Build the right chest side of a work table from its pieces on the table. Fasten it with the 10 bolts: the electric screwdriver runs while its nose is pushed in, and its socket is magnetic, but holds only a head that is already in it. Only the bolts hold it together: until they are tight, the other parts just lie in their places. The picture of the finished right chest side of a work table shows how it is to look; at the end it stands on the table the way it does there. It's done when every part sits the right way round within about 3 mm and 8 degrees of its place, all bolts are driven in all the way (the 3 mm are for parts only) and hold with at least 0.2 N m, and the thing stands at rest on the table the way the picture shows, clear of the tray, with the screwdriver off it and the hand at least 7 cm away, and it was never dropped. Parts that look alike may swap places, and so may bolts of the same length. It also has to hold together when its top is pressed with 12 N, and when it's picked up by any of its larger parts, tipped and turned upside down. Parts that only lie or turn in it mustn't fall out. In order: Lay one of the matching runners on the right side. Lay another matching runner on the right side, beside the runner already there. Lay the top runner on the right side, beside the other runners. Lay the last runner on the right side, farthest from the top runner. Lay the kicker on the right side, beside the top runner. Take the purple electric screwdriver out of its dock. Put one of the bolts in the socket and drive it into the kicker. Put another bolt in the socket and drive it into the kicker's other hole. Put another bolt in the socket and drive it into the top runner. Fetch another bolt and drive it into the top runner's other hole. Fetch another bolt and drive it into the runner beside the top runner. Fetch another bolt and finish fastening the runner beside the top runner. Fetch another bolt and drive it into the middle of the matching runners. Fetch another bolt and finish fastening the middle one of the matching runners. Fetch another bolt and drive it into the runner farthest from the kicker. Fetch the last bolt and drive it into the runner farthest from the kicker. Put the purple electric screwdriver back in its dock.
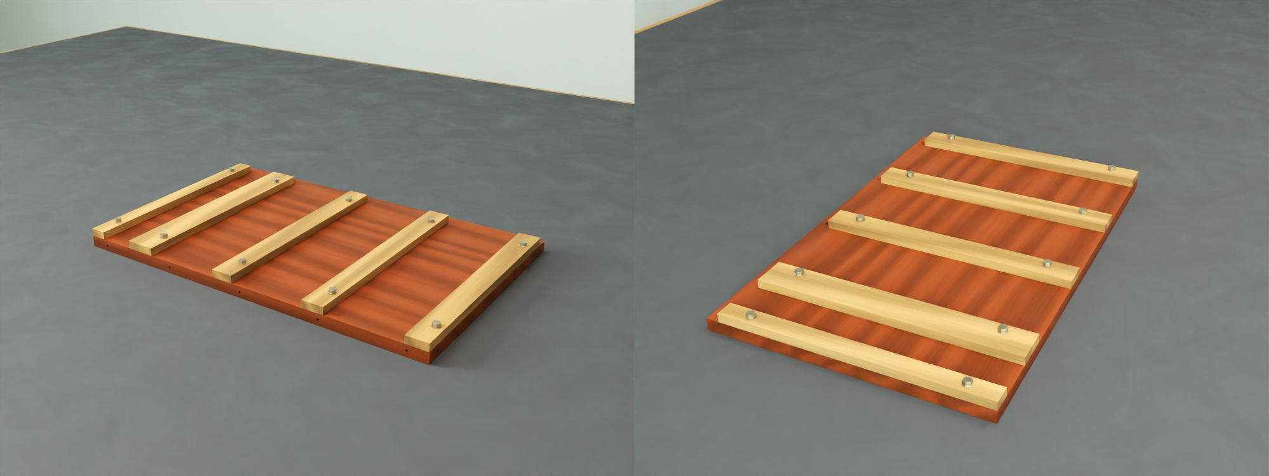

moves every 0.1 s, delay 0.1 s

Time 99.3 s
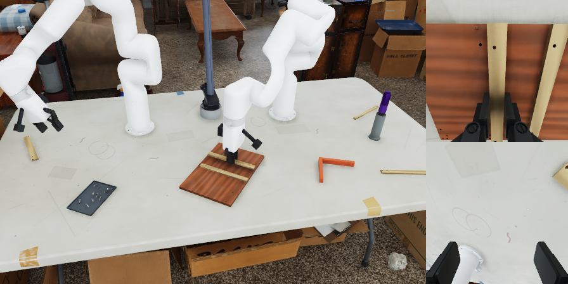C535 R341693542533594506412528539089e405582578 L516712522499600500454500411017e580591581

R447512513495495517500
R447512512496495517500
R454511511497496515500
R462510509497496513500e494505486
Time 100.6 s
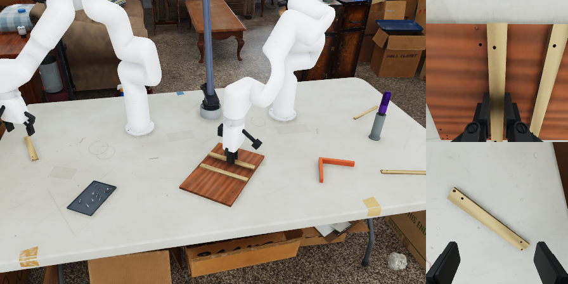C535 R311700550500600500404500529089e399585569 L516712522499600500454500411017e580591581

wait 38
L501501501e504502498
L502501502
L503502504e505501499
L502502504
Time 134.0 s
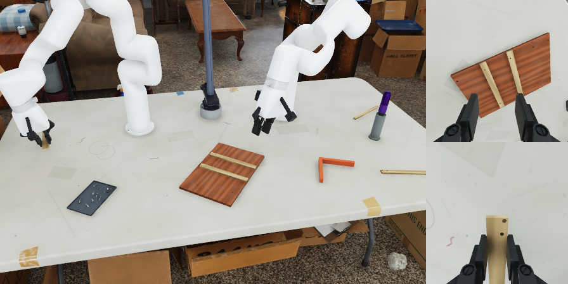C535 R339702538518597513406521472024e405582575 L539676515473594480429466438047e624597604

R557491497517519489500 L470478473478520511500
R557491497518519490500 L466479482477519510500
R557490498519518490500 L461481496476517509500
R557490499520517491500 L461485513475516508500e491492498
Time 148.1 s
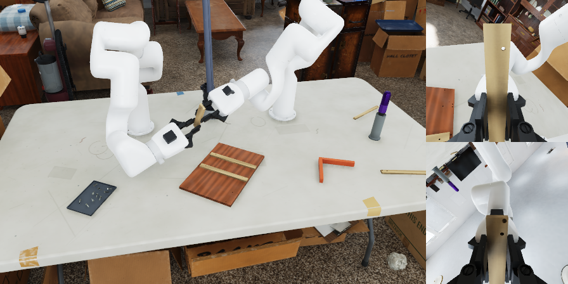C535 R482679529579474556441445558025e430602538 L488666523421526444441444558023e589594577

hold
hold
hold
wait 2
R500500499 L501499500
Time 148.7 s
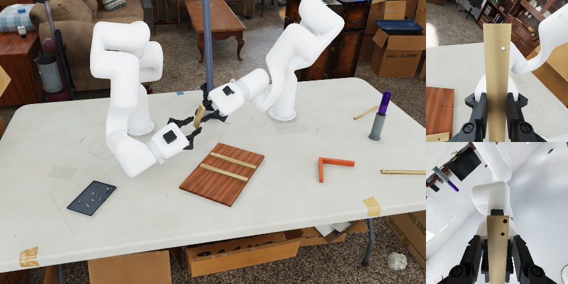C535 R482679529579474556441445558041e430602538 L488666523421526444441444558023e589594577

R496501496 L505497502499500499500
R490503493 L510493502497500498500
R484505490496500506500 L511486490493499494500
R481506489491500513500 L510479474488499489500
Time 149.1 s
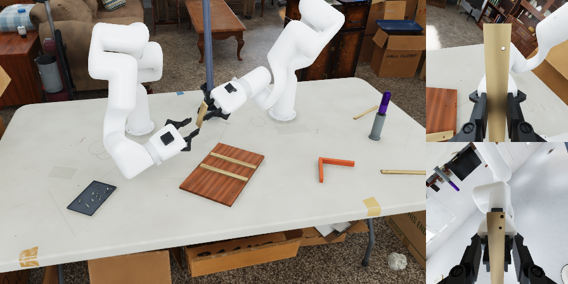C535 R479680527579475556441444559041e429603537 L491664523422526443439447559023e589592580

R482504488486500519500 L508472464485499485500
R484505491483499524500 L509468459484498482500
R485504491481499526500 L509465460484498479500
R484505493481500526500 L510466463485498478500
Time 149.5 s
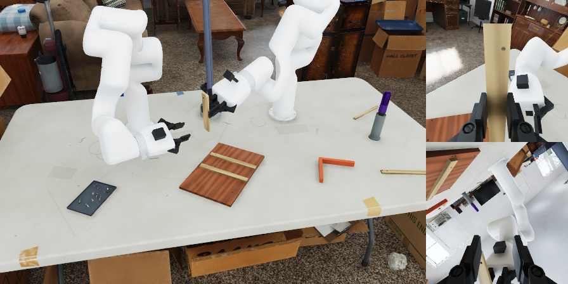C535 R471683522580518557461443573041e426590553 L495649505431530434428483567023e584584596

R483503492480500526500 L511465464485498476500
R482502492481500527500 L511466465485499473500
R483502493481499527500 L507469468487500471500
R483501493481499526500 L505476472491500472500
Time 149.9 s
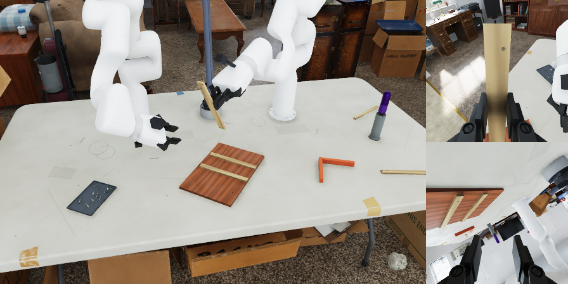C535 R463684518564561546481454587041e420581575 L499635489446538425429526565023e576581607

R487499494485500521500 L502484480494501477500
R491499495489500515500 L501491487496501483500
R493501498491499512500 L499497493498501487500e490500505
R493500497492499511500 L497498494499501488500e484501507
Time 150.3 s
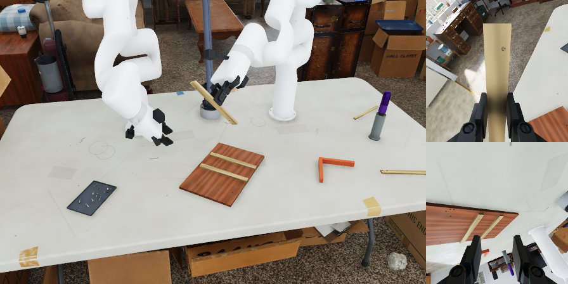C535 R458684516548581534490466594041e415580585 L500630483455546423440548564023e575581609

R492500497492500512500 L497502492499502487500
R488500496488500518500 L495508490500504480500
R484498494483500523500 L493515487502506473500
R484497494483500523500 L490524488505508471500
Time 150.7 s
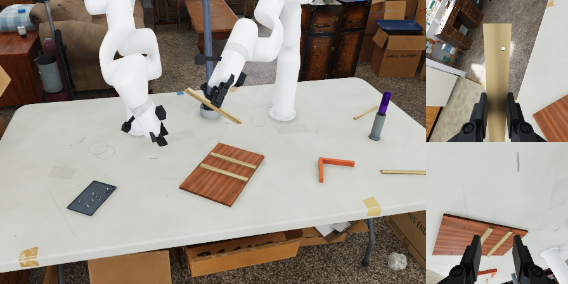C535 R453684515528594520497480598041e412580594 L498631479466556425458563566023e568581610

R486498495486500520500 L492535490508508473500
R490499497490500515500 L493544493511510474500
R493499498493500510500 L492550498513511476500
L496553500515511480500e473518480
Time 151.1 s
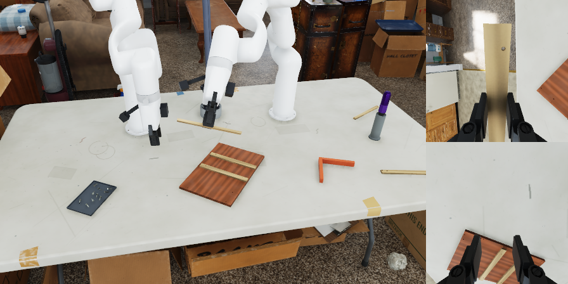C535 R448683513502600501500499600041e411581604 L494651475485578440499561579023e550588603

R499499499499500502500 L497552503515511484500
L500553505516511487500
L501553508517511489500
L502553509518511491500
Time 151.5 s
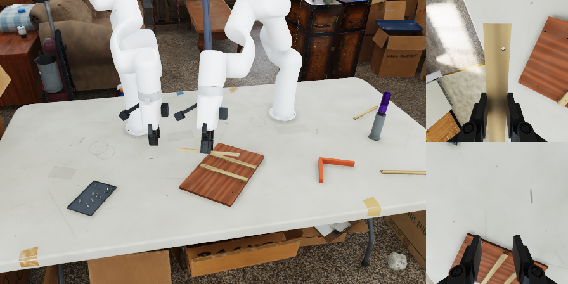C535 R448683512500600500500500600041e411581604 L494671477495591459521541588023e543594596

L502552511518511493500
L502551514519511495500e491523475
L503549516519510497500
L502544514515508499500
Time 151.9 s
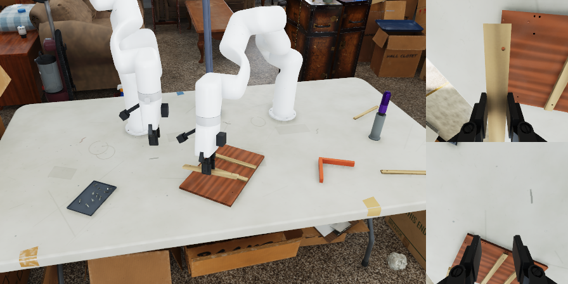C535 R448683512500600500500500600041e411581604 L495697483500599489541510591023e538606582

L502538511511506500500
L500528506
L500518502
L501512500501500500500
